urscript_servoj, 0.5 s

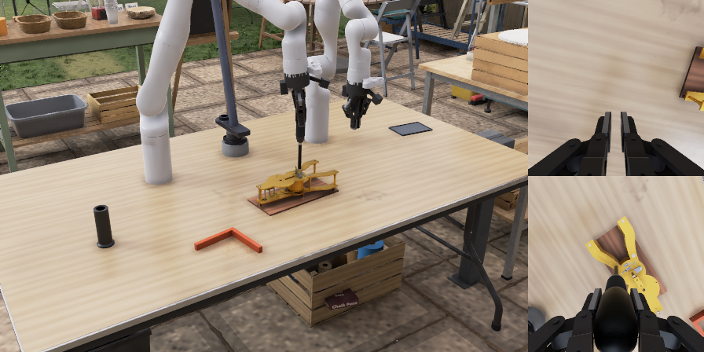R joints 63 22 24 91 -13 63 -157, 379 28 252, 5 10 -99, 87 -50 -1, 34. L joints 10 8 2 127 0 44 -19, 338 286 171, 0 0 -100, 20 -98 0, 11. Camera 1775 -952 876, -77 47 -44, 52 85 -1
servoj([1.1077, 0.3898, 0.4124, 1.5876, -0.2185, 1.0991, -2.7370]) # right
rq_move(155) # right
servoj([0.1752, 0.1374, 0.0301, 2.2226, -0.0080, 0.7765, -0.3365]) # left
rq_move(222) # left

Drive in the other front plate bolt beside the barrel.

servoj([1.1124, 0.3915, 0.4124, 1.6087, -0.2165, 1.0701, -2.7384]) # right
rq_move(182) # right
